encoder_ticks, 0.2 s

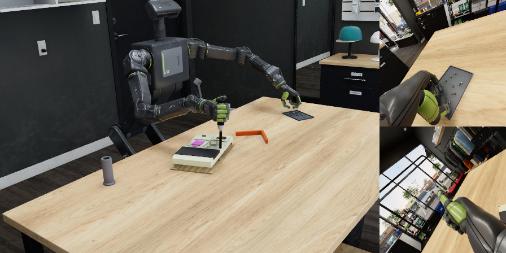R joints 40 27 -15 75 -7 -24 126, 741 -331 226, 88 48 0, 48 -88 1, 0, tips 66 95 80, 22 39 76, 5 35 73, -11 34 71, -29 43 75. L joints 73 48 -85 75 51 -51 76, 644 323 28, 12 -24 -96, -86 -51 2, 2, tips 18 -34 106, 19 -59 108, 7 -44 74, -10 -40 66, -21 -39 59. Torso joints 338. Base. Camera 1712 -1724 731, -62 71 -32, 76 64 -6
2502,2353,1874,2904,1973,1773,3477,0,66,95,80,22,39,76,5,35,73,-11,34,71,-29,43,75,2875,2597,1084,2906,2625,1465,2917,2,18,-34,106,19,-59,108,7,-44,74,-10,-40,66,-21,-39,59,338,0,0,2048

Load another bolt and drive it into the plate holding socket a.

2496,2348,1880,2901,1967,1777,3481,0,64,96,80,22,41,71,5,37,67,-11,35,67,-29,43,73,2875,2596,1084,2905,2625,1465,2917,2,18,-34,106,19,-60,108,7,-44,74,-10,-40,66,-21,-39,59,338,0,0,2048
